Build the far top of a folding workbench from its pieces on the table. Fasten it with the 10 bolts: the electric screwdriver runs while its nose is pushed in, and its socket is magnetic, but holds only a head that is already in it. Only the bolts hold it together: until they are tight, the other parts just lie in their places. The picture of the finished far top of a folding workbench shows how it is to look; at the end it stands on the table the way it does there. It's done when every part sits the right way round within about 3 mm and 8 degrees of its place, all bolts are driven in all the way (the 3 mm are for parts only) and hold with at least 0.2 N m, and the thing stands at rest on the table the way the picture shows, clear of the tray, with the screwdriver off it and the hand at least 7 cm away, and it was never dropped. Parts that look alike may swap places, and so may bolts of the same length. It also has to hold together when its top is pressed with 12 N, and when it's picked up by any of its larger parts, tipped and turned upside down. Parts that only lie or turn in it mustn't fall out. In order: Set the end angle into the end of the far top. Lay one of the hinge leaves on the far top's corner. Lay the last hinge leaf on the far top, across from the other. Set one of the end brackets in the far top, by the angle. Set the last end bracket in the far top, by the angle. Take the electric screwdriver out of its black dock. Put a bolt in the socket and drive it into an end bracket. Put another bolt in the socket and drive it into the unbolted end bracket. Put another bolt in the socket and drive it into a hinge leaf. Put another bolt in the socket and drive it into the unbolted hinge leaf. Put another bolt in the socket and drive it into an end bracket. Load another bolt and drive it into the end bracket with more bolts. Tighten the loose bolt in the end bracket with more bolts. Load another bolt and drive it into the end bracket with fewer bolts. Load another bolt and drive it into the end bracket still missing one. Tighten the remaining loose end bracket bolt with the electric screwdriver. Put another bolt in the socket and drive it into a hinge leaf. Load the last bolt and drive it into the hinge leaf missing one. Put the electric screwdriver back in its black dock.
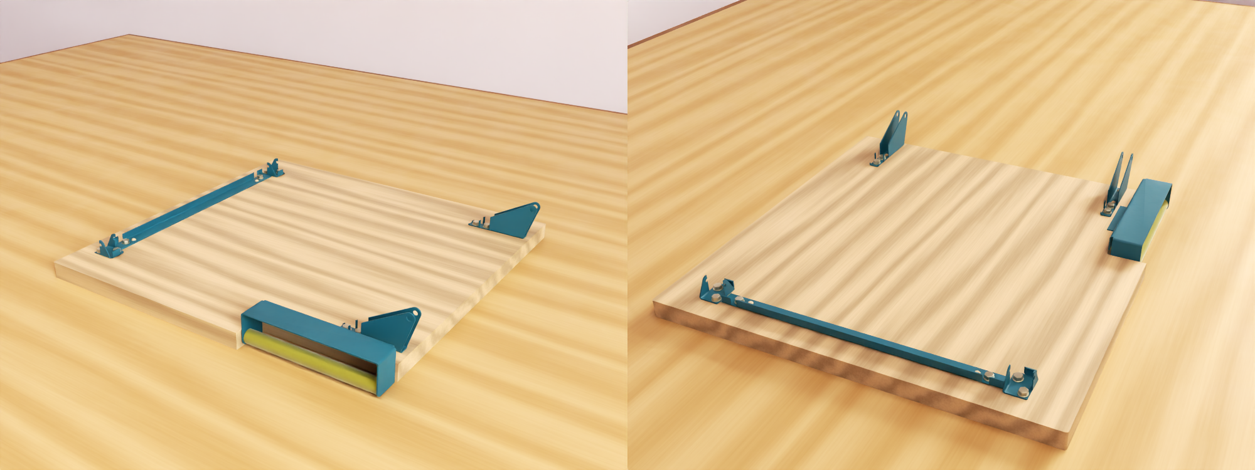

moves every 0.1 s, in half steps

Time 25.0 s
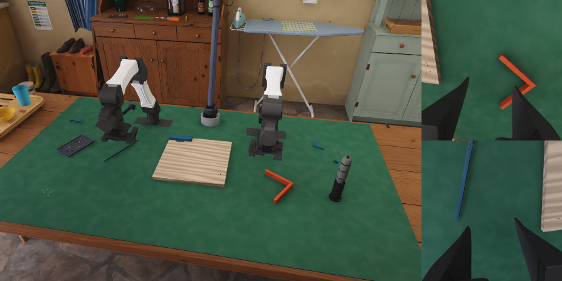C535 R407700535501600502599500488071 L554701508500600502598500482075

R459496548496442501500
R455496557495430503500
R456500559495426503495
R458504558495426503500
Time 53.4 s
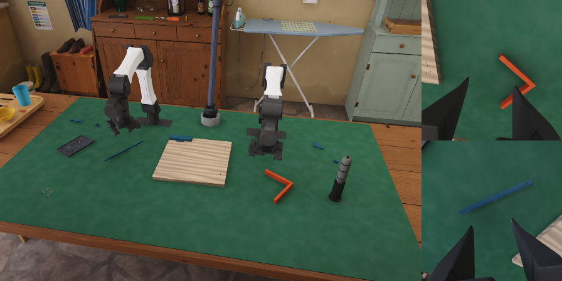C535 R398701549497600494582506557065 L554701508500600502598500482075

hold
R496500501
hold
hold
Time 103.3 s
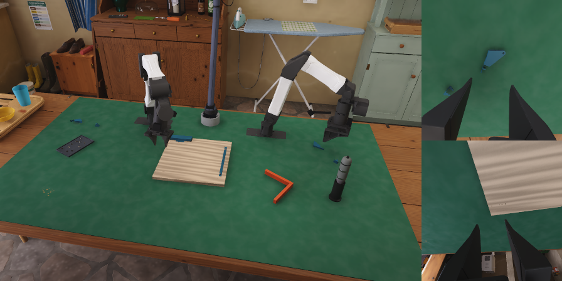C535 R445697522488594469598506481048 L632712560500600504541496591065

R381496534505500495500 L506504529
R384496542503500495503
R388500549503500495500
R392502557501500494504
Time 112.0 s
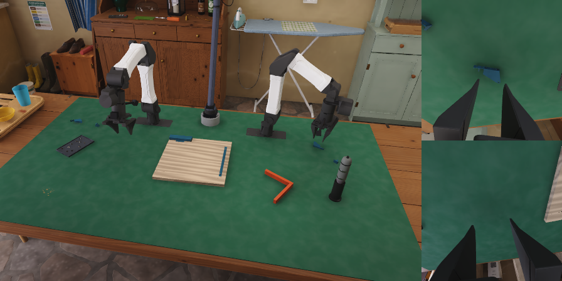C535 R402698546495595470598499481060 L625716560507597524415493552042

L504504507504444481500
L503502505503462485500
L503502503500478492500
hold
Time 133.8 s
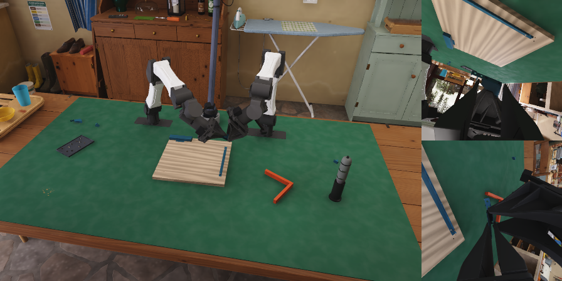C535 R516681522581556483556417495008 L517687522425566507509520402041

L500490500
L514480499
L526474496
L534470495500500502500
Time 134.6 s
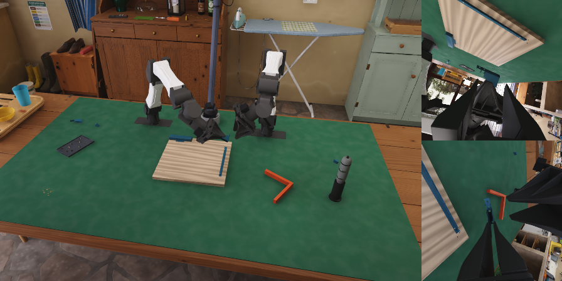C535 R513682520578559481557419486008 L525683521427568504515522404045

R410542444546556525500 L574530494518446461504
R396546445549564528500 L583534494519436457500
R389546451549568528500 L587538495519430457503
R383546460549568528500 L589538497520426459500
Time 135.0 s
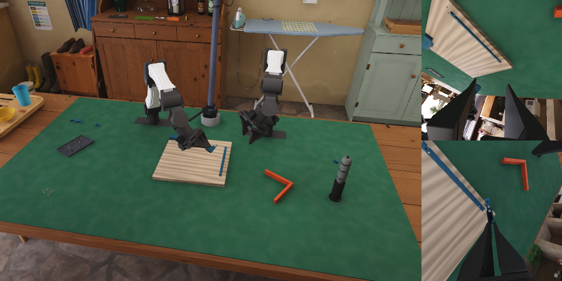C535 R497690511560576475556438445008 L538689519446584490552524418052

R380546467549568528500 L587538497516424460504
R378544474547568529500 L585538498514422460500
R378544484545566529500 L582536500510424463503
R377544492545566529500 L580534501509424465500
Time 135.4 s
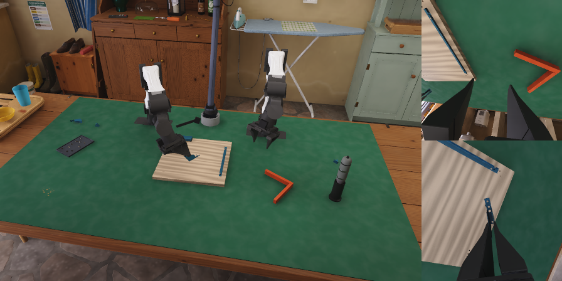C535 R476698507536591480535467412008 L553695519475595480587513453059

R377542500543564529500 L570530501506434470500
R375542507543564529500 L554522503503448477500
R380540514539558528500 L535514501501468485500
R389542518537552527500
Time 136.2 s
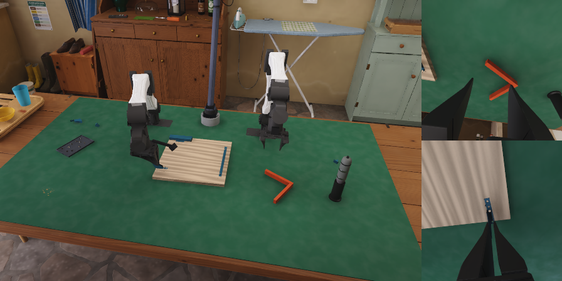C535 R444713510504600507484507402008 L564700519498598478599499486060

R493530506
R494518501502500502500
R496508499
hold
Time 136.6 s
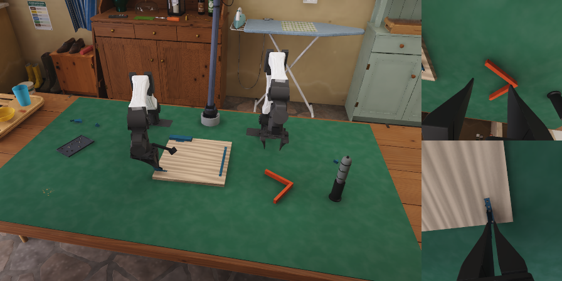C535 R443717511503600508483509402008 L564700519498598478599499486060

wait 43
R496508499
R496512501
R497516503
R497516503502498502500
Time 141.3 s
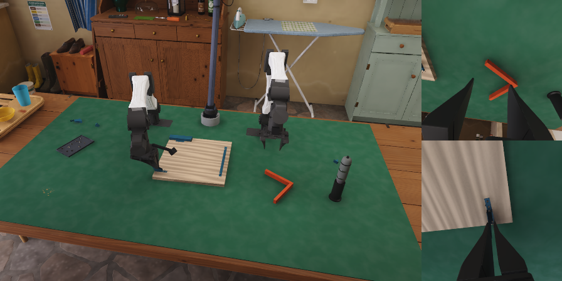C535 R443717510504600507483508402008 L564700519498598478599499486060

R497518505
R495518505504500501500
R496518511506500501500
R502516518507498503500
R502516520
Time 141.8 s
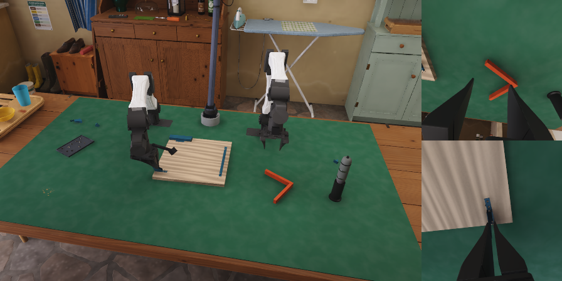C535 R444717511503600508484508402008 L564700519498598478599499486060

R505518521508498500500
R507518521510498500500
hold
R500518520511500502500
R490518521511500504500
R486520521510500506500
R485522526506500507500
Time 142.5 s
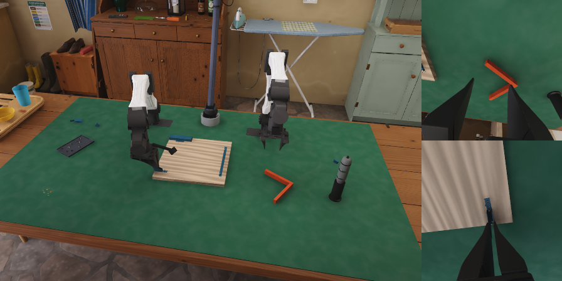C535 R443717511503600506483507402008 L564700519498598478599499486060

R491522526504498507500
R498522529499498506500
R499522525499498506500
R503522522497498505500
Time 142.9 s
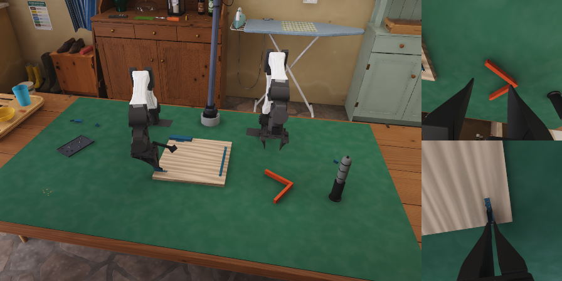C535 R444717511503600499484499401008 L564700519498598478599499486060

R501524516499498506500
R499524513499500506500
R496524511
R494526511
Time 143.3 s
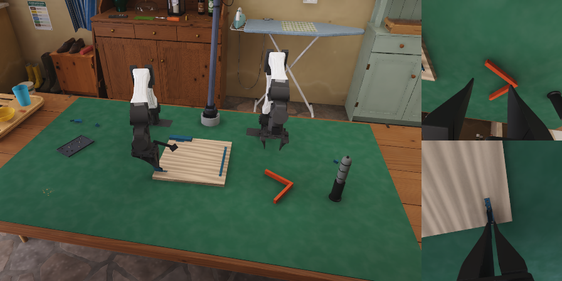C535 R443717511502600495483495402008 L564700519498598478599499486060

hold
R497524513
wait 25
R496514509505500505500
R498496502500500502500
R498490498504500499500
R497494497512500497500
R499496494518500498500
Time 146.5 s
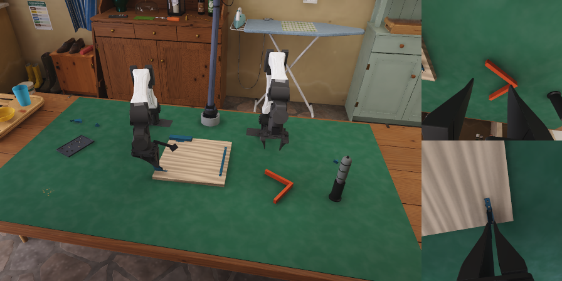C535 R443717511502600498483498401008 L564700519498598478599499486060

R496498493520500498500
R497498495518500498500
hold
hold
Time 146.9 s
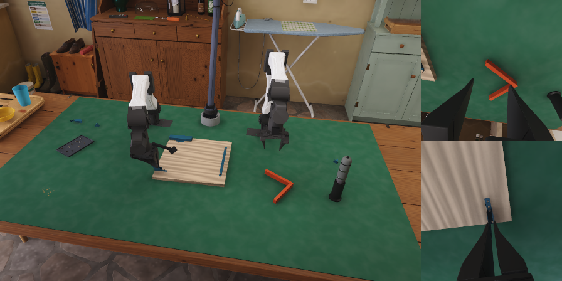C535 R443716510503600507483508402008 L564700519498598478599499486060

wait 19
R500504500
R504508501
R507514503504500499500
R505518503504500499500
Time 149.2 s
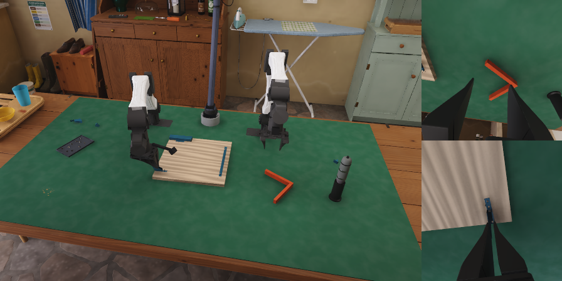C535 R444717510503600508484509402008 L564700519498598478599499486060

R505516503
R505512503
R504514507
R505512511504498499500
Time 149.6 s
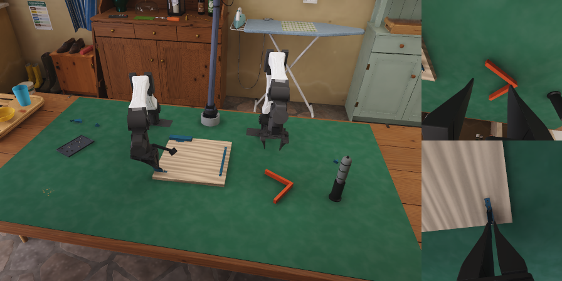C535 R444717510503600508484508402008 L564700519498598478599499486060

R506512517506498501500
R506512519508498500500
R509512521
R510512518508498498500
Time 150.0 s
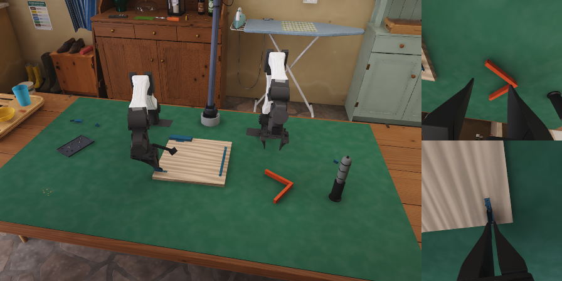C535 R444717511503600508484508402008 L564700519498598478599499486060

R510512518
R504512518510500498500
R494514518508500500500
R488514519507500505500
R489516523506500507500
R493518524501500506500
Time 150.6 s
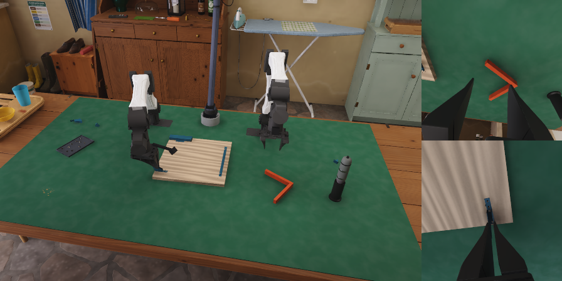C535 R444717511503600506483506402008 L564700519498598478599499486060

R497518523499498506500
R503518522497498505500
R506518519497498505500
R503518516497498505500
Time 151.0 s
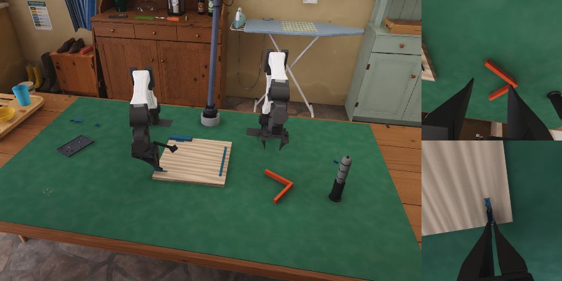C535 R444717511502600498484499401008 L564700519498598478599499486060

R500518510497500505500
R498518509501500504500
R498520511
hold
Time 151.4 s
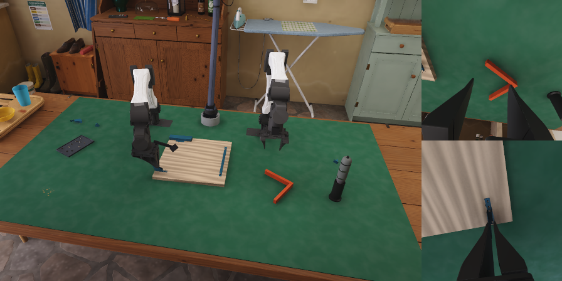C535 R444717511501600495483496401008 L564700519498598478599499486060

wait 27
R498514509
R498498502500500502500
R500488498500500500500
R499492496508500498500
R499494494516500499500
R496498493520500498500
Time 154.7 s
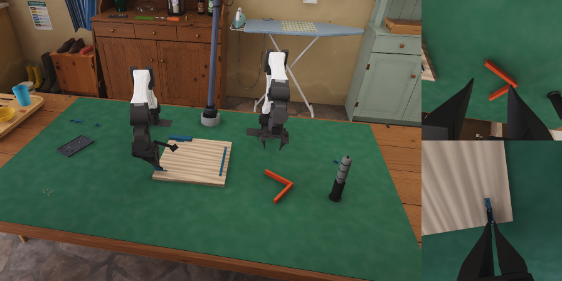C535 R444716511502600500483500401008 L564700519498598478599499486060

R495498495518500496500
R496500499514500497500
hold
hold
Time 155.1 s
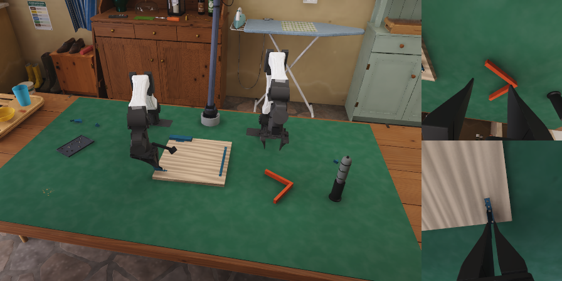C535 R443716511503600508483509402008 L564700519498598478599499486060

hold
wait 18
R504506499502498500500
R508512500
R504514501
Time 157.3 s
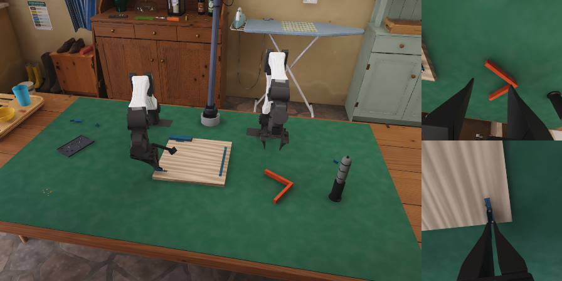C535 R444717510503600509484509402008 L564700519498598478599499486060

R504512501
R503514503
R503512505
R505510511504498501500
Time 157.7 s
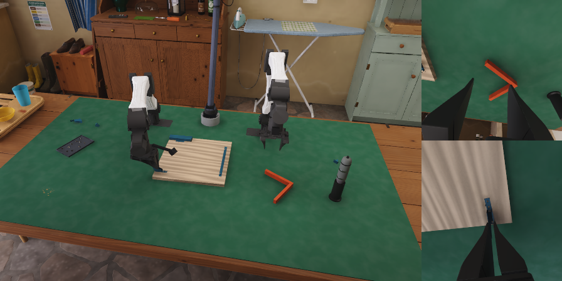C535 R444717510503600508484508402008 L564700519498598478599499486060

R504508518
R504508520506498501500
R507510521508500500500
R510510518508500498500
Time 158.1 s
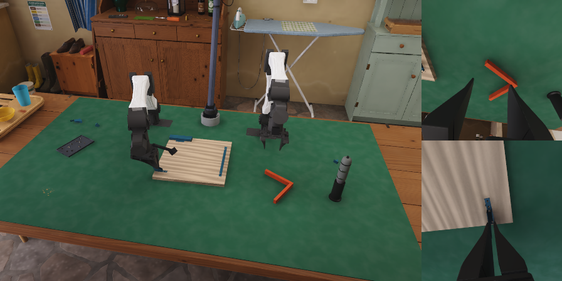C535 R444717511503600508484509402008 L564700519498598478599499486060

R512508518
R504510518
R496512517508500500500
R488512519507500505500
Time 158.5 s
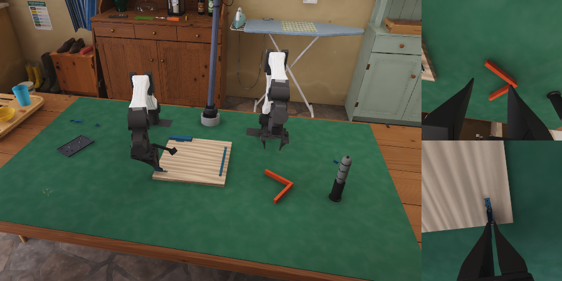C535 R443717511503600508483508402008 L564700519498598478599499486060

R489514523506500507500
R495514524501498506500
R497516523497498507500
R503516522495498505500
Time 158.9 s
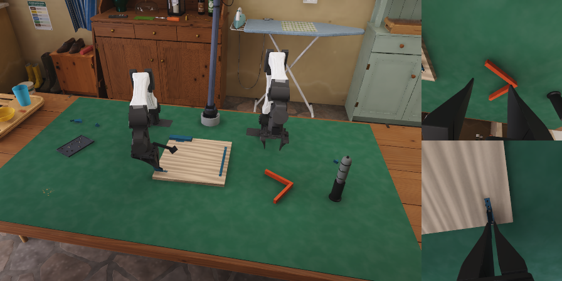C535 R444717511502600502484502401008 L564700519498598478599499486060

R506516519495498503500
R503516514497498503500
R500516510499498504500
R498518509
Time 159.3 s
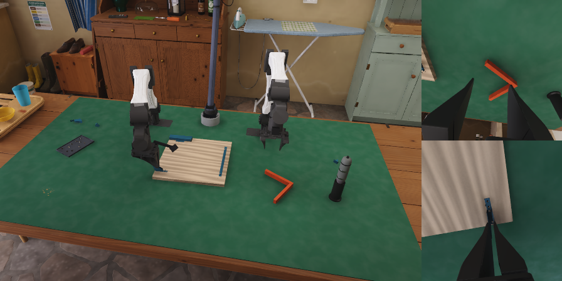C535 R444717511502600496483497401008 L564700519498598478599499486060

R498518509503500505500
hold
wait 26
R499506504502500502500
R500492500500500500500
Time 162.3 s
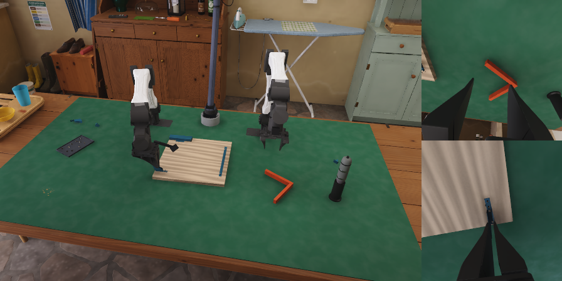C535 R444717511501600496483496402008 L564700519498598478599499486060

R502490498504500499500
R499494494510500498500
R498496490516500497500
R496498493520498496500
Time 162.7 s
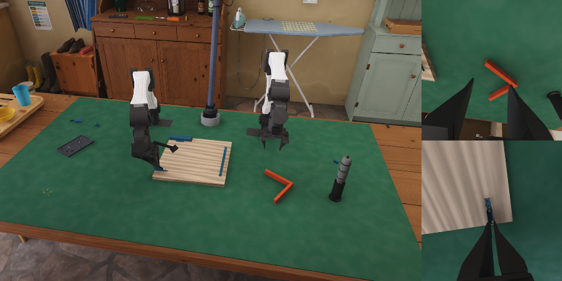C535 R444716511502600503483503401008 L564700519498598478599499486060

R497500495516500497500
R498500498510500498500
hold
hold
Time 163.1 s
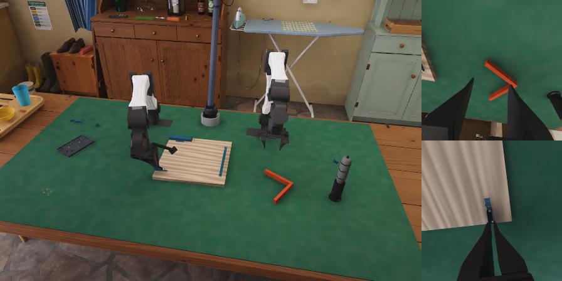C535 R443716510503600508483508402008 L564700519498598478599499486060

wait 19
R502504500
R508506498
R506512499502500500500
R504514501
R505514503502498500500
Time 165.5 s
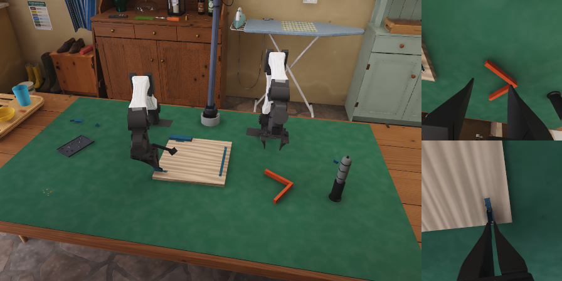C535 R444717510503600508484508402008 L564700519498598478599499486060

R503514505
R504510507504500499500
R505510513506500501500
R506510517
R506510519508498498500
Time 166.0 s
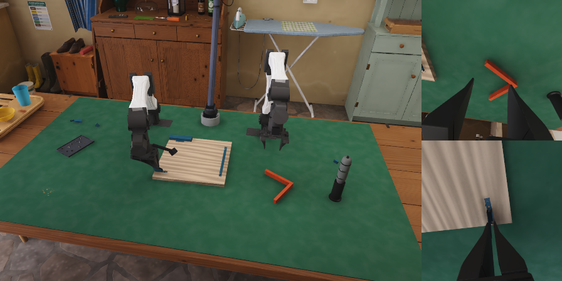C535 R444717510503600508484508402008 L564700519498598478599499486060

R509510523
R511510522
R507510521
R498512521510498500500
R491512523509498502500
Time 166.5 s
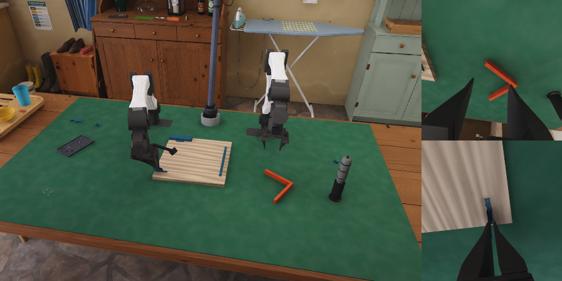C535 R444717511503600507484508402008 L564700519498598478599499486060

R489514525507498505500
R491516526503498505500
R498516527501498506500
R500516527499500506500
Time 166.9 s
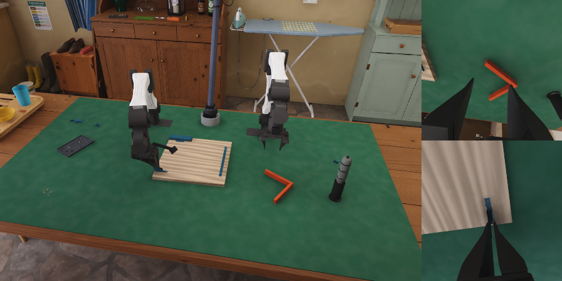C535 R444717511502600502484503401008 L564700519498598478599499486060

R505516523497500505500
R504516520497498503500
R501516514499498504500
R499518513501498504500
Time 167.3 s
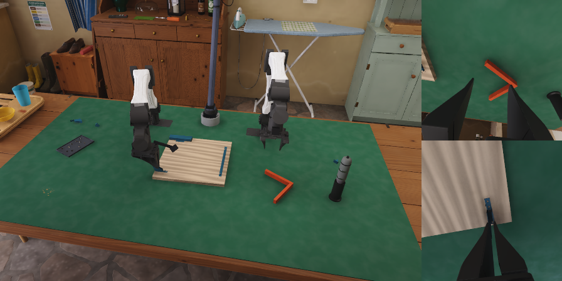C535 R444717511502600496483496401008 L564700519498598478599499486060

R497518513
R497518513505500505500
hold
hold
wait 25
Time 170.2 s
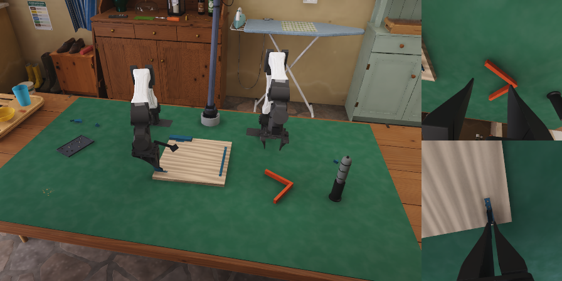C535 R444717511501600495483495402008 L564700519498598478599499486060

R497504507502500502500
R500490500500500500500
R500490498506500499500
R497494497514500497500
R497498495518498496500
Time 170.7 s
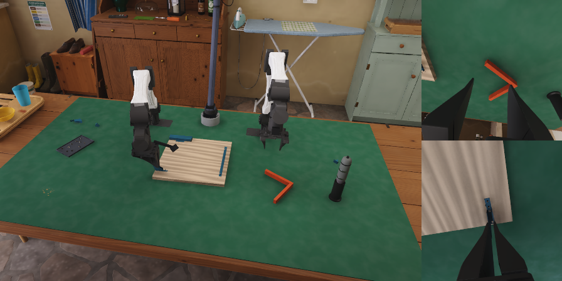C535 R444716511502600500483500401008 L564700519498598478599499486060

R495498497520498496500
R496498499516500497500
R498500498510500498500
hold
